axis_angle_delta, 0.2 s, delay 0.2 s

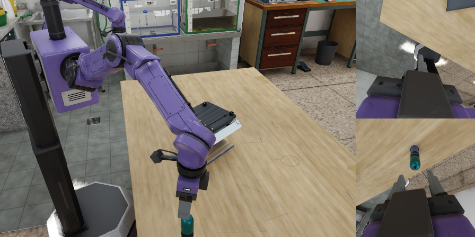R 163 -784 238, -7 6 -100, -65 -76 0, 58. L 400 300 263, 0 0 -100, 0 -100 0, 10. Base. Camera -98 -1206 827, 42 73 -55, 86 -51 -1

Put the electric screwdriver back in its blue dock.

done
